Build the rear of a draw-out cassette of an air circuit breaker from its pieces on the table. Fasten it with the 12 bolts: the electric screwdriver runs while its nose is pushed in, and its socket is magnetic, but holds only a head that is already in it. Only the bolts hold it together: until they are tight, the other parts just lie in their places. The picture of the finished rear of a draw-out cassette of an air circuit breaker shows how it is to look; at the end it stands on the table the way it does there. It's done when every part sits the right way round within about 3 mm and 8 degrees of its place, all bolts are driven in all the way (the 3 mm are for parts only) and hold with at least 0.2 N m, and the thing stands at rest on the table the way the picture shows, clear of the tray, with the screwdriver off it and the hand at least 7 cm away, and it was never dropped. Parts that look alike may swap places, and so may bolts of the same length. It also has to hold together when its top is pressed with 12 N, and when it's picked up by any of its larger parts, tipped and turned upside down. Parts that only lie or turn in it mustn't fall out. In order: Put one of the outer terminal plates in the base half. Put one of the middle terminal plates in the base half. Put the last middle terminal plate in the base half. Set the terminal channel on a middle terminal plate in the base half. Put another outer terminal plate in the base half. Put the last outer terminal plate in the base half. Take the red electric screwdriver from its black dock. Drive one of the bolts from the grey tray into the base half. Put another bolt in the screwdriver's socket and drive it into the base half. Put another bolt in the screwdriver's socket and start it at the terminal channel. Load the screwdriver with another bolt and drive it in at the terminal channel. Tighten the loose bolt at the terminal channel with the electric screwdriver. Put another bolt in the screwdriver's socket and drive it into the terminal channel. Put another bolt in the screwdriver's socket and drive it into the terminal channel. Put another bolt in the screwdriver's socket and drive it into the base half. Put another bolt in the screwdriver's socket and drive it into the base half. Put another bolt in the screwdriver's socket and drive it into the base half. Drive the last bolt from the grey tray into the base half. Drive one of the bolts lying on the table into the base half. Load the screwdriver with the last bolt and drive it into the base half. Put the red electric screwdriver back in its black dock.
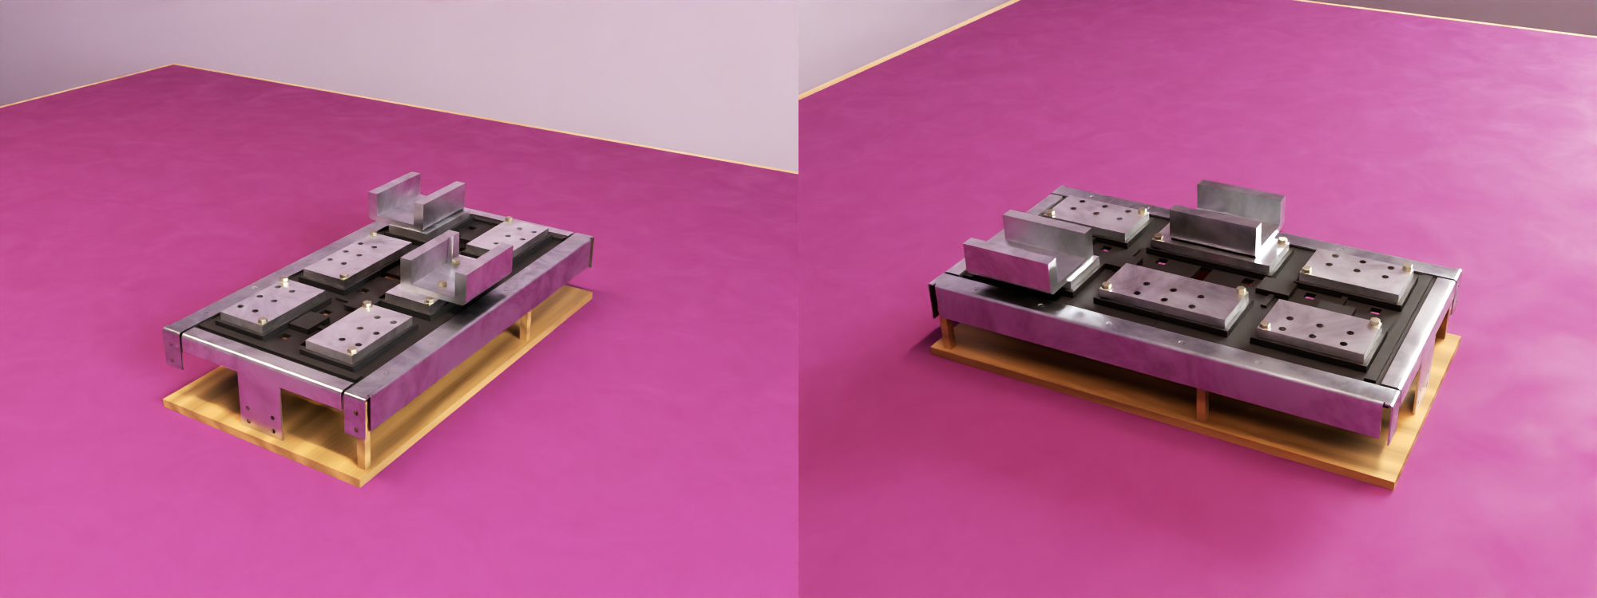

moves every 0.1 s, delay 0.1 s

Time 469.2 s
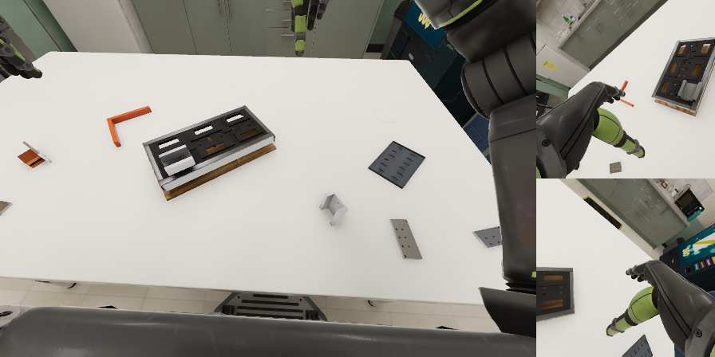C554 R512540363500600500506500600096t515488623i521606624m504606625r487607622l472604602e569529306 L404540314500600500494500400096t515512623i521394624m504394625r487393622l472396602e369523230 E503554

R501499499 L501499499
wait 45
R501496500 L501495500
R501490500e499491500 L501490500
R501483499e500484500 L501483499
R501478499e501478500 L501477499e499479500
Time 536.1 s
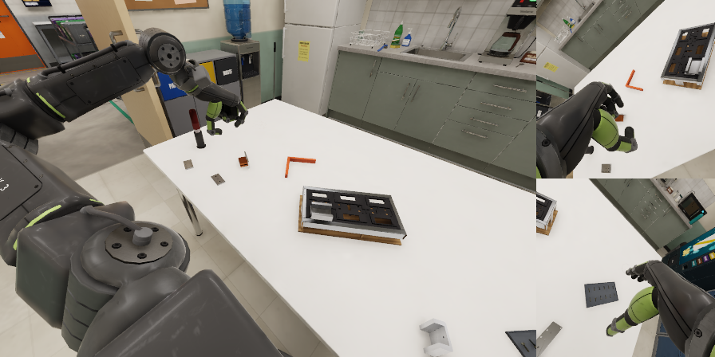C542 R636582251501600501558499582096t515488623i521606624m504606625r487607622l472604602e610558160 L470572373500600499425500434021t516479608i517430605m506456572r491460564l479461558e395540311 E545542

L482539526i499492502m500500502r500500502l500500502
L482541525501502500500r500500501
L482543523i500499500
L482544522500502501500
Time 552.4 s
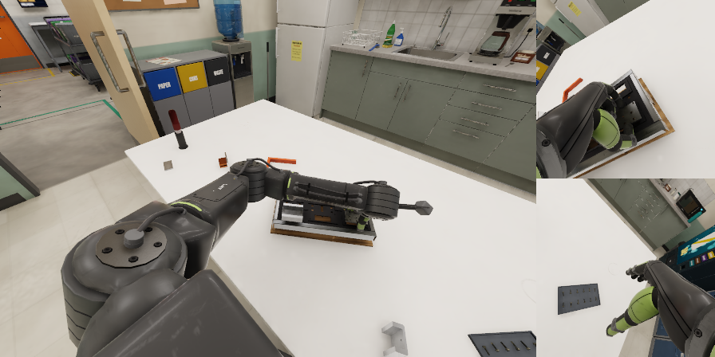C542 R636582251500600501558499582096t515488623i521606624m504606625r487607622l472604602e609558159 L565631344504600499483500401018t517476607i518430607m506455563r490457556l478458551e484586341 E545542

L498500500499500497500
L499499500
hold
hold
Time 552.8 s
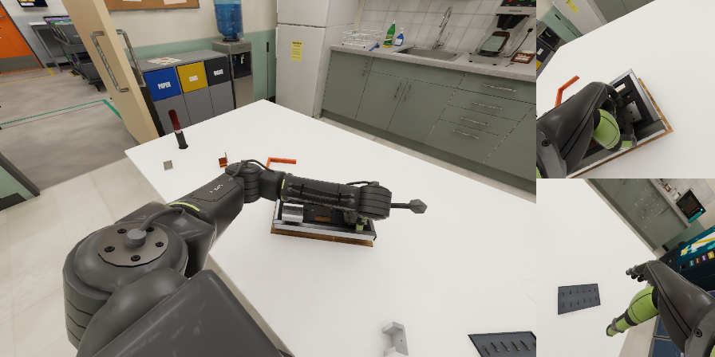C542 R636582251500600501558499582096t515488623i521606624m504606625r487607622l472604602e610558159 L565632344510599497483499401018t517476607i518430607m506455563r490457556l478458551e481588341 E545542

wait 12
Lt501486494
L499500500t501487494i501512495
L499501500t501488495
L499501500500499500500i502511496
L499501500500499499500t501489495i502511496
L499501499i502510496
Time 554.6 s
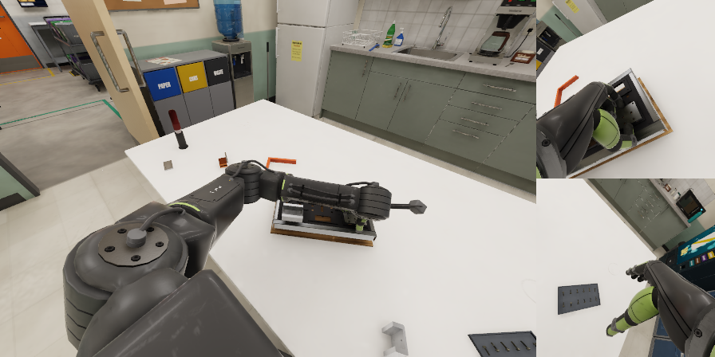C542 R636582251500600501558499582096t515488623i521606624m504606625r487607622l472604602e610558159 L565633344510599497484499401018t517476607i517430607m506455563r490457556l478458551e481588341 E545542

Lt501489496
L498500500
L498500500500499500500
hold
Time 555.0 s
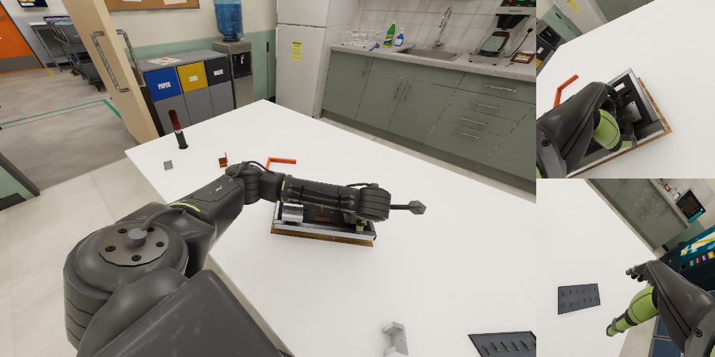C542 R636582251500600501558499582096t515488623i521606624m504606625r487607622l472604602e610558159 L565633344511599497484499401018t517476607i517430607m506455563r490457556l478458551e481588341 E545542

L499500500500500500500t501490496
hold
hold
hold
Li501509497
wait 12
Lt501493498i501507498
Lt500498499i500502499
Lt500501500i500499500
Lt500504500i500496500
Lt500505500i500496500
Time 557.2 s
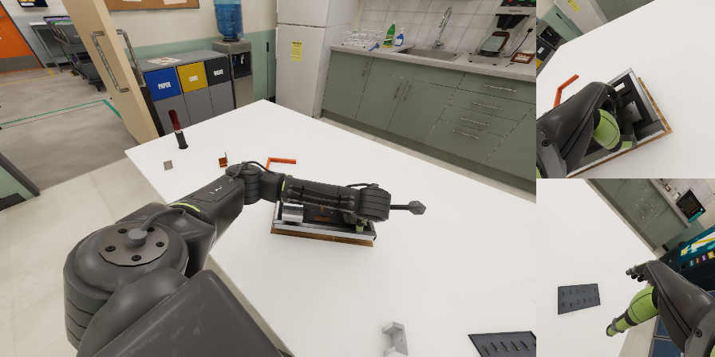C542 R636582251500600501558499582096t515488623i521606624m504606625r487607622l472604602e610558159 L565634344511599497485499401019t517477607i517430607m506455563r490457556l478458551e481588341 E545542

hold
L499499500i499498500m500501504r500501502l500501501
Lm500500506r500500504l500501503
Lm500500506r500501504
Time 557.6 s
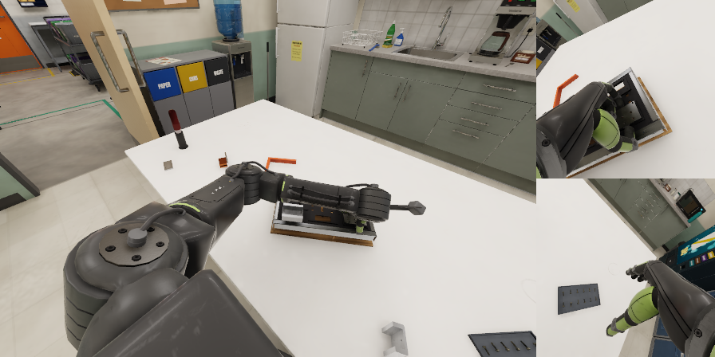C542 R636582251500600501558499582096t515488623i521606624m504606625r487607622l472604602e610558159 L565634344511599497485499401026t517481607i517426607m506455564r490457556l478458551e481588341 E545542

Lm500500506r500503505l501502506
Lm500501505r500503504l501501503
Li500500501m500501504r500502504l500500503
Ll500500502
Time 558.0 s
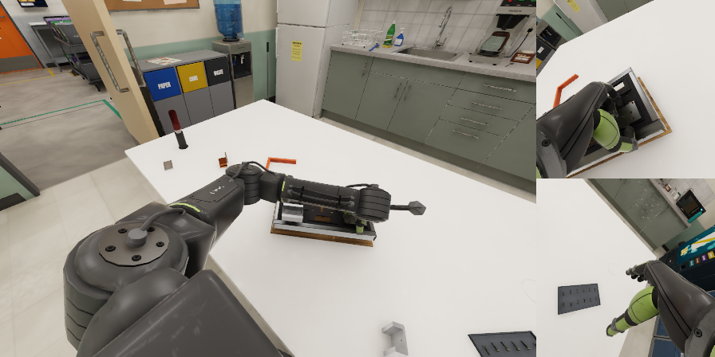C542 R636582251500600501558499582096t515488623i521606624m504606625r487607622l472604602e610558159 L565634344511599497485499401026t517481607i517425607m506456571r490459562l478460556e481589341 E545542

Lm500500501r500500502
Ll501501502
Lr500499501
Lr500499501
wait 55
L498495500e501495502
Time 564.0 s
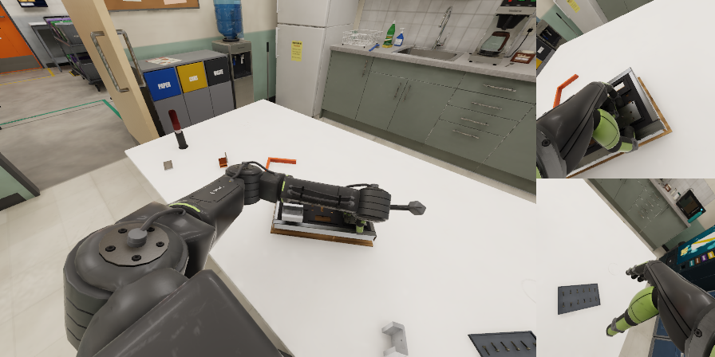C542 R636582251500600501558499582096t515488623i521606624m504606625r487607622l472604602e610558159 L565634344511599497485499401025t517481607i516425608m506457574r490460566l479461559e481589341 E545542

L498491500
L499485501
L499481500
L499478500
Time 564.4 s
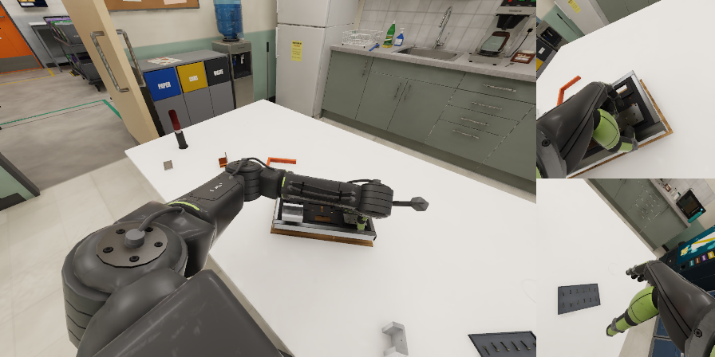C542 R636582251500600501558499582096t515488623i521606624m504606625r487607622l472604602e610558159 L565629344511599497485499401025t517481607i516425608m506457574r490460566l479461559e481586341 E545542

L499479500
L499485500
L499490500
L499495500
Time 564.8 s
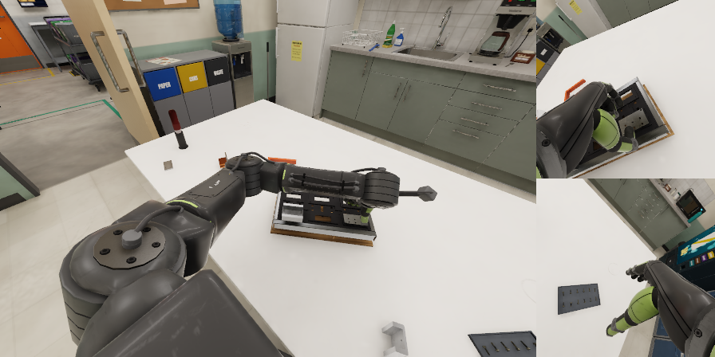C542 R636582251500600501558499582096t515488623i521606624m504606625r487607622l472604602e610558160 L565622344511599497485499401025t517481607i516425608m506457574r490460566l479461559e482583342 E545542

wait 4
Li500499500
Lt500502505i500495507m500500507
Lt502511514i502484516m499495526
Lt500522517i505475516m499470545
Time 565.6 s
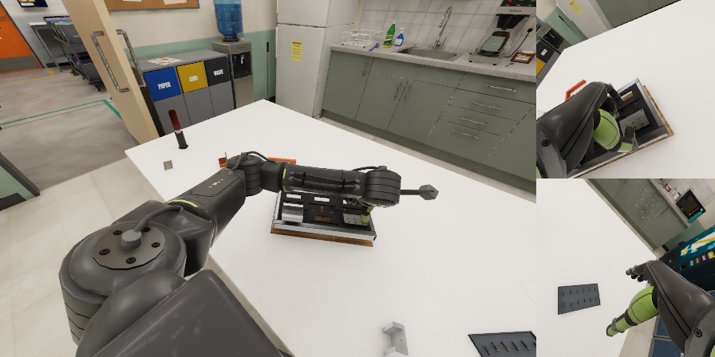C542 R636582251500600501558499582096t515488623i521606624m504606625r487607622l472604602e610558159 L565621344511599497485499401028t517483609i516422612m506457578r490460566l479461559e482583342 E545542

Lt498527511i506477508m500448542
Lt498520503i505489502m501447525
Lt498510499i503495499m502462507
Lt499504499
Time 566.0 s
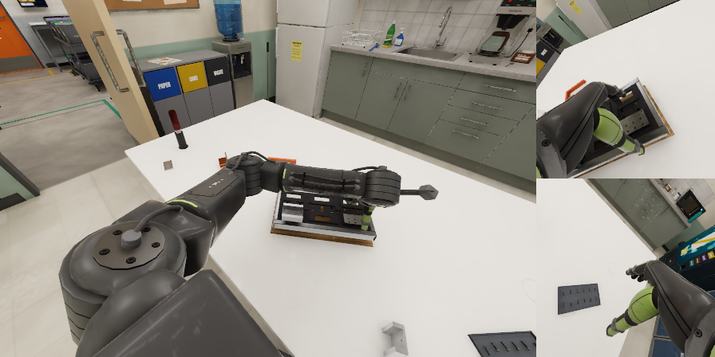C542 R636582251500600501558499582096t515488623i521606624m504606625r487607622l472604602e610558159 L565621344511599497485499401094t516510624i522396625m506405625r490460566l479461559e482583342 E545542

hold
Li501497499m500498500
Lm500499500
hold
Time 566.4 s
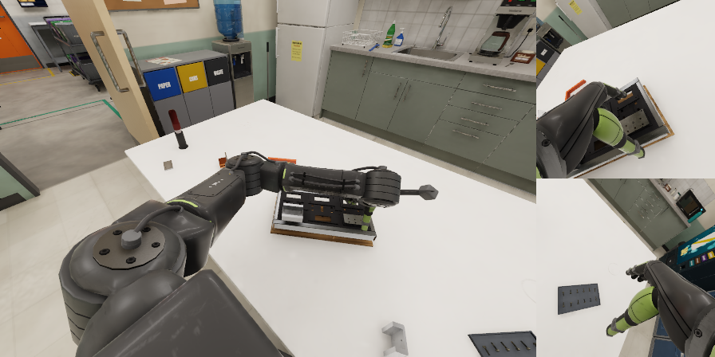C542 R636582251500600501558499582096t515488623i521606624m504606625r487607622l472604602e610558159 L565621344511599497485499401096t515513623i523398626m506394625r490460566l479461559e482583342 E545542

Lt500498501i500498500m500501500
L497498501
L492497505500499500500t500497501i500501500
L483495512500498500500t500485504i500509503m500508501r500500498l500499499
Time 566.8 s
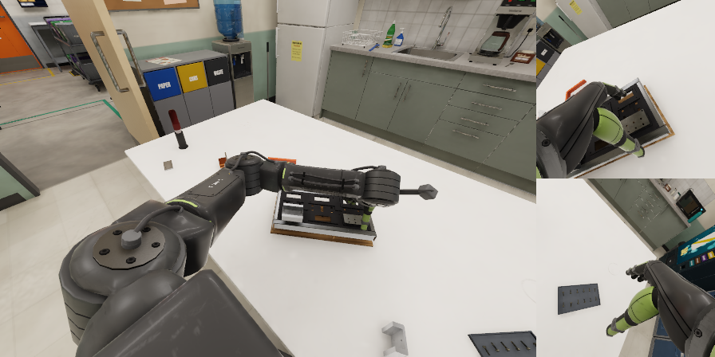C542 R636582251500600501558499582096t515488623i521606624m504606625r487607622l472604602e610558159 L564621345511599497485499401096t515511623i524396625m506395625r490460566l479461559e482583343 E545542

L473495519500497500500t501474504i499515503m500514500r500500497l501500497e475493508
L464495526500496500500t501462503i499520503m500520500
L459495530500496501500t501470500i499516501m500516499r500500497l501500497
L458497531500496501500t501482497i500510499r500500497l500500497
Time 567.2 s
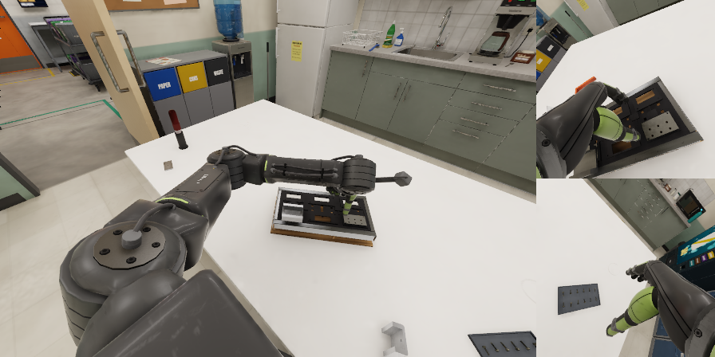C542 R636583251500600501558499582096t515488623i521606624m504606625r487607622l472604602e610558159 L552620354510599498490499401054t516481628i523414628m506411626r490460563l479461557e472581346 E545542

L458498532500495501500t499515497i501505497m500502500r500500502l500500503
L457499532500495501500t499524498i501492498m500495501r500500504l499500503
L457499532500496500500t499519499i501494499m500498501r500499504e459488499
L457499530500496500500t500516499i500486500m500490500r500500502l500500502
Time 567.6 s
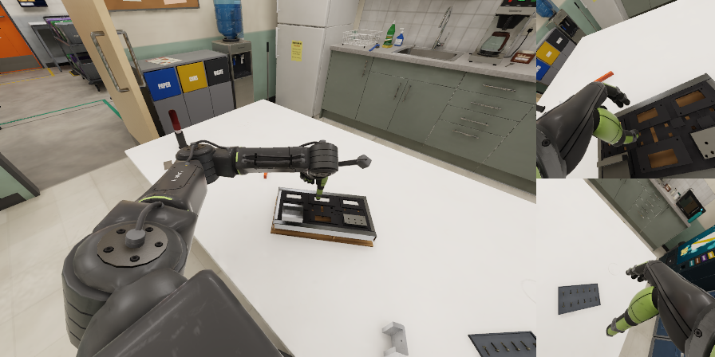C542 R636583251500600501558499582096t515488623i521606624m504606625r487607622l472604602e610558159 L534619368509600499497499400058t515489625i524417626m506414626r490460565l479461558e454578347 E545542

L457500530500496501500t500508499i500493499m500494499
L457501529500496501500
L458501530500496500500t500500499i500501500m500501500
L457503530500496500500t500499500i500501500
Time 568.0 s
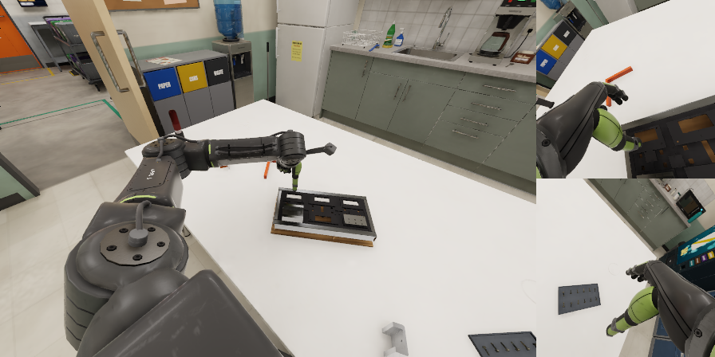C542 R636583251500600501558499582096t515488623i521606624m504606625r487607622l472604602e610558159 L516620381509600499503499400076t515499624i524408625m506408625r490460566l479461560e438574345 E545542

L457503530500496501500t500496500i500502500
L456503530500496501500t500491501i500504500m500503500r500500499l500500499
L456503531500496501500t501484500i500508500m500506499r500500497l501500497
L457504531500496500500t501477498i499512500m500511498
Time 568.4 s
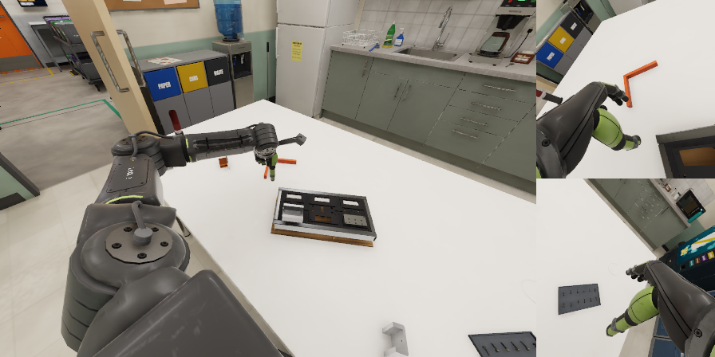C542 R636583251501600500558499582096t515488623i521606624m504606625r487607622l472604602e610558159 L498622395508600499508498400067t515493624i524411625m506411626r490460566l479461559e426569341 E545542

L457503532501496500500t500504500i501500500m500501500r500500501l500500501
L456503531501496501500i500496500l500500502
L456503530501496501500
L457505530500496500500
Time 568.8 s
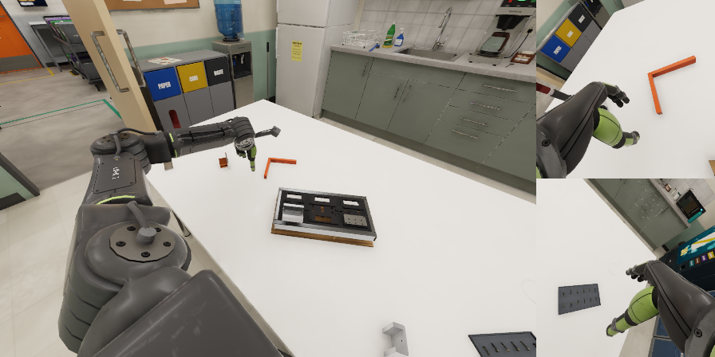C542 R636583251501600500558499582096t515488623i521606624m504606625r487607622l472604602e610558159 L479624409507600499514498401061t515490625i524414626m506414625r490460566l479461559e420566338 E545542

L459505530500496500500m500499500
L459506531501495501500
L460507530501495501500
L460508529501495501500e507502505
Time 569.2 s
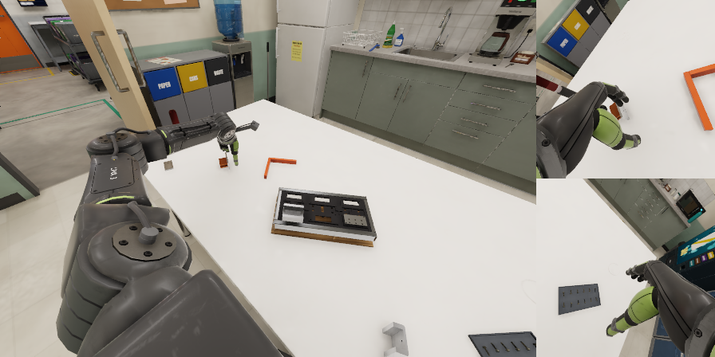C542 R636583251501600500558499582096t515488623i521606624m504606625r487607622l472604602e610558159 L461627423506600500521498402066t515494625i523413625m506413625r490460566l479461559e418566337 E545542

L464508526501495501500
L471506521
L480505514501498500500
L489503508
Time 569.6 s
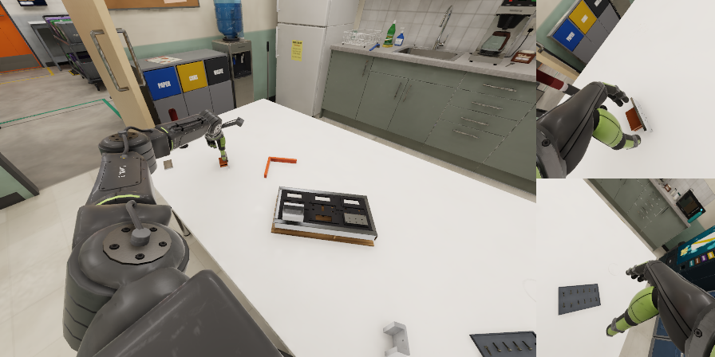C542 R636581251501600501558499582096t515488623i521606624m504606625r487607622l472604602e610558160 L447630434506600500526499403066t515494625i523413625m506413625r490460566l479461559e422567339 E545542

L496500503
hold
L500498499
hold
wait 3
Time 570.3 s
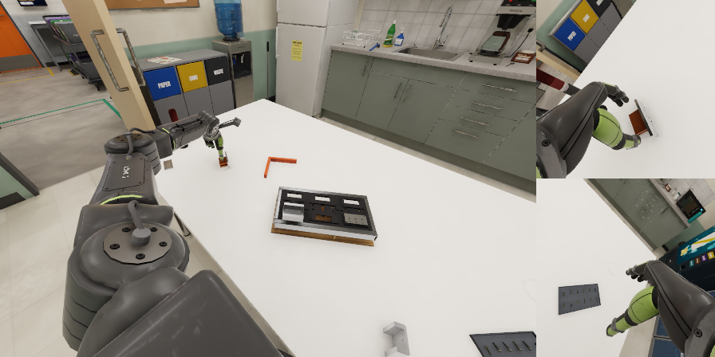C542 R636582251501600500558499582096t515488623i521606624m504606625r487607622l472604602e610558160 L445631435506600501527500404066t515494625i523413625m506413625r490460566l479461559e424568340 E545542

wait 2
L500500499
L499504499
L499509500
L499515500
L500519500
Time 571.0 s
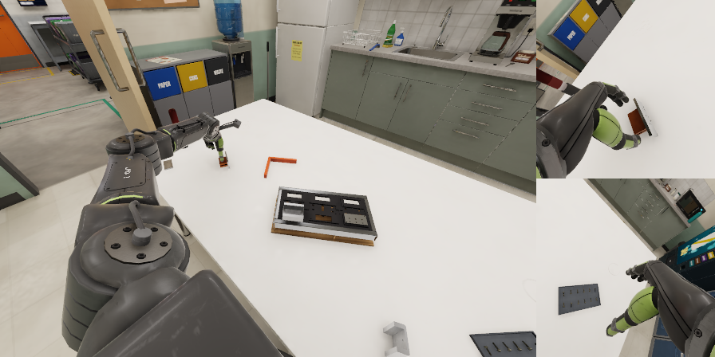C542 R636582251501600500558499582096t515488623i521606624m504606625r487607622l472604602e610558160 L445633436506600501527499404066t515494625i523413625m506413625r490460566l479461559e425569340 E545542

L500518499
L499515499
L500510499
L501506499
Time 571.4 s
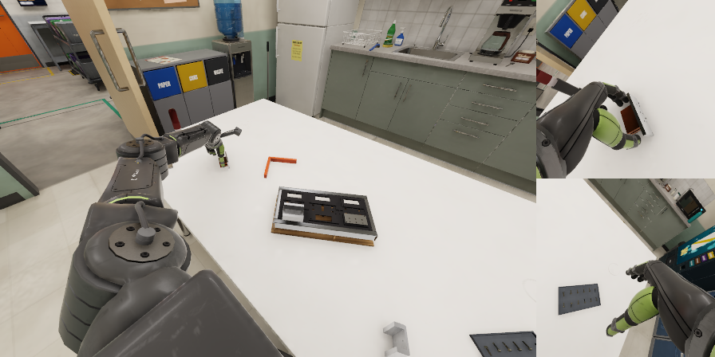C542 R636582251501600500558499582096t515488623i521606624m504606625r487607622l472604602e610558159 L445641436506600501527499404066t515494625i523413625m506413625r490460566l479461559e427572341 E545542

hold
hold
hold
hold
Lt500499500i500501500m500501500
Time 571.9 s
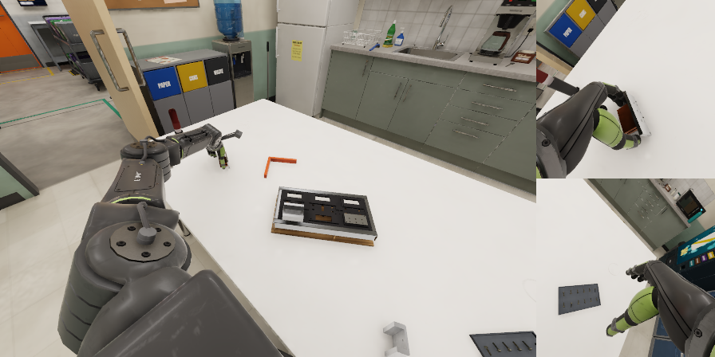C542 R636582251501600500558499582096t515488623i521606624m504606625r487607622l472604602e610558160 L445643436506600501527500404066t515494625i523413625m506413625r490460566l479461559e428573341 E545542

Lt500495500i500505500m500505500
hold
Li500505500m500505500
Lt500496500i500505500m500505500
Lt500496500
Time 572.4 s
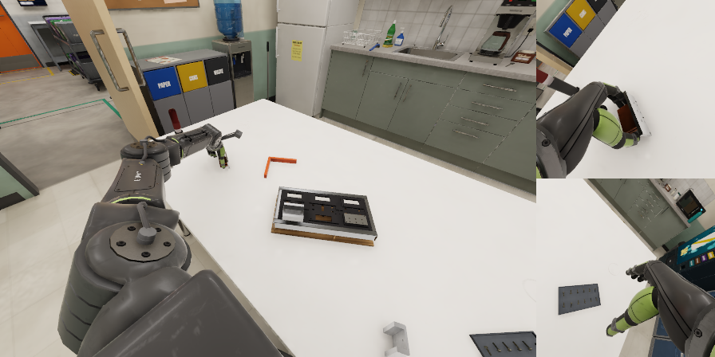C542 R636582251501600500558499582096t515488623i521606624m504606625r487607622l472604602e610558160 L445643436506600501527500404056t515489625i523418625m506418625r490460566l479461559e428573341 E545542

Li500502500m500502500
Lt500487498i500506499m500506498r500500498l500499498
Lt501479496i499511498m500511497r500500497l500500497
Lt501478496i499511499m500511498l501500497
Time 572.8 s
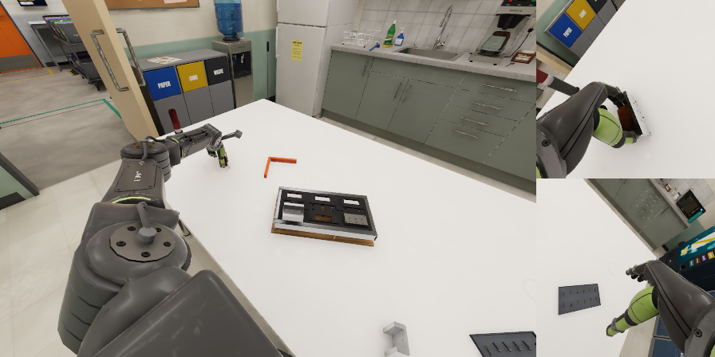C542 R636582251501600500558499582096t515488623i521606624m504606625r487607622l472604602e610558160 L445643436506600501527499404045t515484624i523423625m506423624r490460565l479461559e428573341 E545542

Lt503471493i499514498m499513497r500500497l501500497
Lr500500497
Lt503468491i499516497m499515496l500500498
Lr500500497l500500498
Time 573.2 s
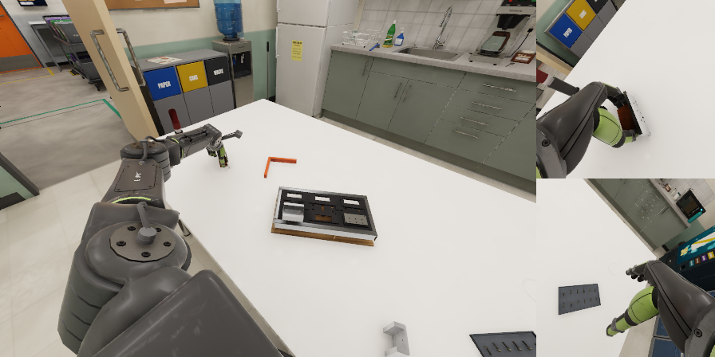C542 R636582251501600500558499582096t515488623i521606624m504606625r487607622l472604602e610558160 L445643436506600501527500404042t515482624i523425625m506425624r490460561l479461555e428573341 E545542

Ll500500498
Lr500499497l500499498
Ll500499498
hold
Lr500499499l500499499
Rm500499500
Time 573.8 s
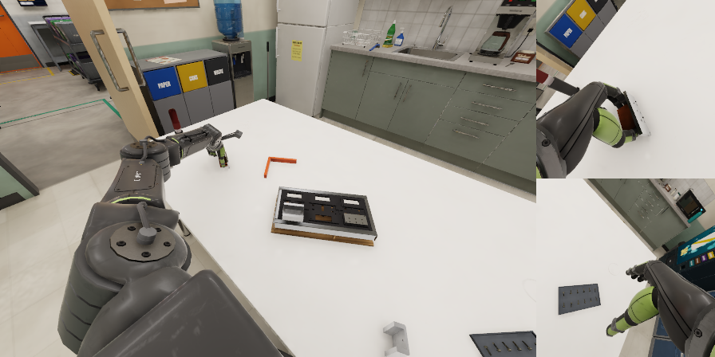C542 R636582251501600500558499582096t515488623i521606624m504606625r487607622l472604602e610558160 L445643436506600501527500404042t515482624i523425625m506425625r490459557l479459552e428573341 E545542

Ri498500500m500485500r500492501l500499501 Lr499499499l500499499
Ri496500500m500453485r500462496l502480507 Lr499499499
Ri495500500m501444465r502437471l505448499
Rm502456453r502445450l507437472 Lr500498499
Ri498500500m502481463r502471451l505457452
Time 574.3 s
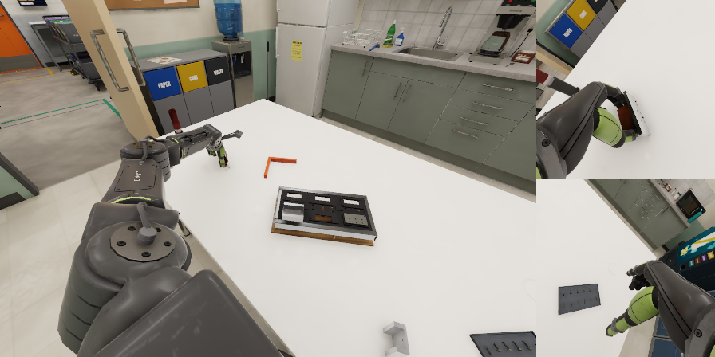C542 R636582251501600500558499582081t515488623i518606624m504562612r487568617l473582609e610558160 L445643436506600501527500404042t515482624i523425625m506425625r490458556l478458551e428573341 E545542

Rr501494471
Rl500500480
Rm500500498r501501497
Rl501500498
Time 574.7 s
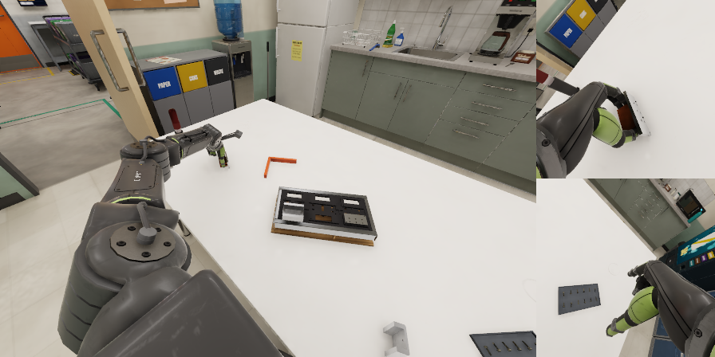C542 R636582251501600500558499582072t515488623i516605624m506544575r490540568l478539562e610558160 L445643436506600501527500404042t515482624i523425625m506425625r490457556l478458551e428573341 E545542

Rr500501499
Rr500500499
Rt500509501i500491501
R499499499t500512501i500489501
R498499501501501502500t500514501i500487501 L500497499
R495498506503502505500t500510497i499487491 L500495499m500515496
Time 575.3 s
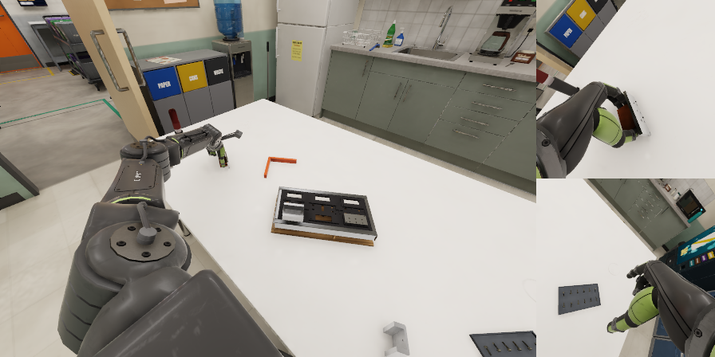C542 R636582251501600500558499582060t515495624i516597625m506544574r490540566l479539560e610558160 L445643436506600501527500404042t515482624i523425625m506425625r490457556l478458551e428573341 E545542

R491497511506504510500t500511491i500486486 L502492497
R487498516509507516500t501513483i501488483 L508486492500501500500
R484501521511511522500i500497492 L516479485501503499500i498516496
R482505525512513526500t499504492i500497496e504504510 L525477476503505498500
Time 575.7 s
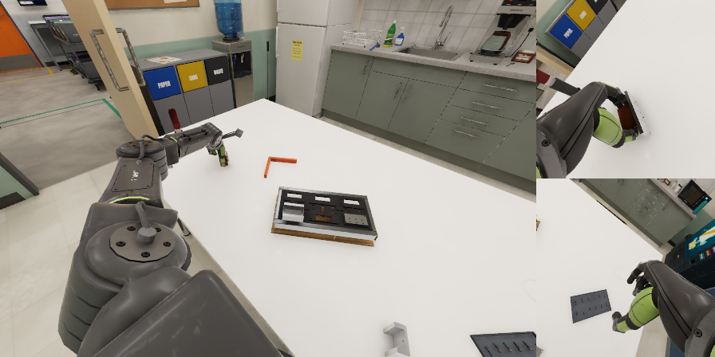C543 R632581257486599509563502578036t516511616i516580612m506544574r490540566l479539560e611558161 L447641434505600501526500403041t515481624i524425625m506425625r490457556l478458551e426571340 E545542

R480509529512513529500t499501500i500499500 L531478469503508498500
R478511532510514530500t499506500i501493497m500500498r500500498l500500498 L536480465503510497500
R476512534508515531500t501512498i502489496m500500497r500500497l500500497 L539480465504510497500
R475514535507515531500t501501497i500501499m500500501r500500501l500500501 L540482465504510497500
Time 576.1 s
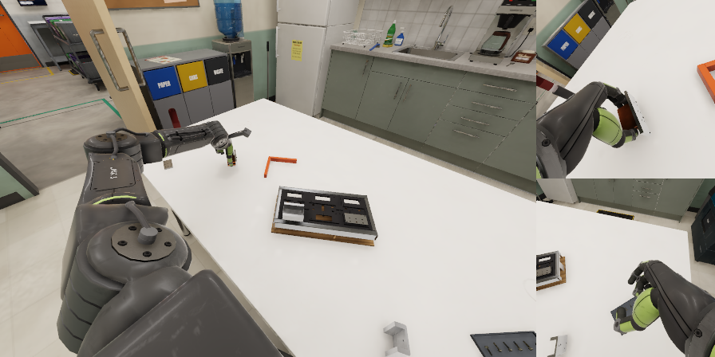C542 R622584271451582530573519566029t515516609i516576608m506544574r490540566l479539559e613561167 L459632423508600505516504401041t515482624i523425625m506425625r490457556l478458551e416564335 E545542

R475515534506515531500m500500502r500500502l500500501 L539482466504510497500
R474516533504515532500i499507502l500500502 L538482467504509497500
R473516532503515532500 L538483466504509498500
R473516531501514531500 L539485465503509498500t502469491
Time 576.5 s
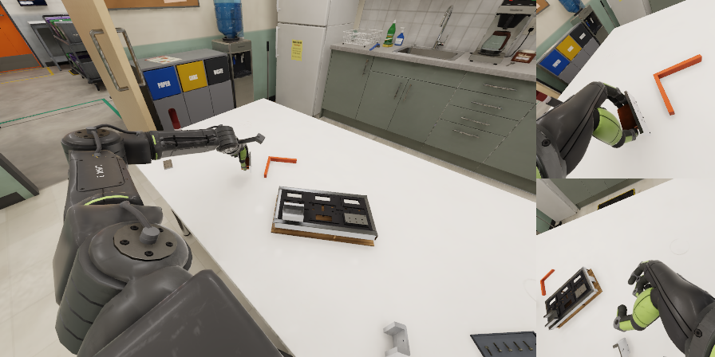C542 R610589287429549550570549552027t516518606i516577607m506544574r490540566l479539559e615568175 L476625409513599510502510401041t515482624i523425625m506425625r490457556l478458551e412561332 E545542

R473516530500514531500 L540485463503508498500
R474514529499513530500 L539486463504508498500e506501504
R477511526499511526500 L538487463504508498500
R481507521499509518500 L538487465503508499500
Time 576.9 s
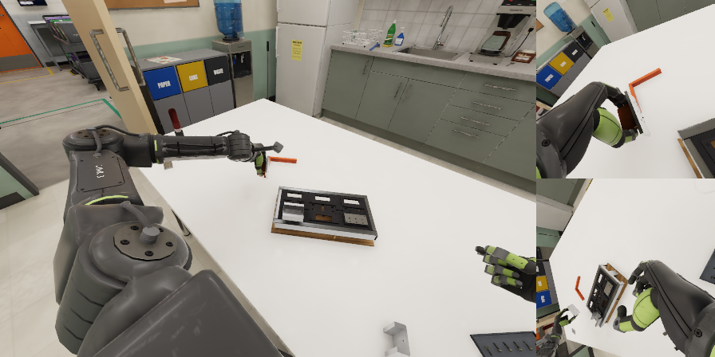C542 R598595302425514565549577540028t516517606i516577608m506544574r490540566l479539560e614577184 L493620393517598514490516402041t515482624i523425625m506425625r490457556l478458551e413561333 E545542

R486505515499506512500 L538487465503508499500
R493500507 L538485465504507499500
R497500502500501502500 L537485464504507499500t503469491
R499499499 L539484464504508499500e525513512
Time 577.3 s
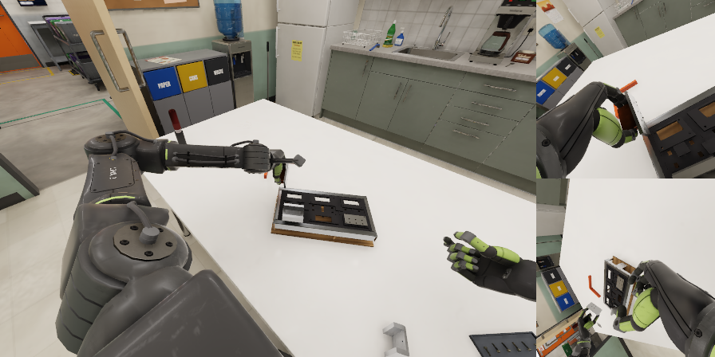C543 R592598309430500572536586535028t516517606i516577608m506544574r490540566l479539560e613582189 L510616379520596518479522405041t515482624i523425625m506425625r490457556l478458551e419566337 E545542

L540484465504508499500
L539486465504507499500
L539488464504507499500e538517512
L538488464505508499500
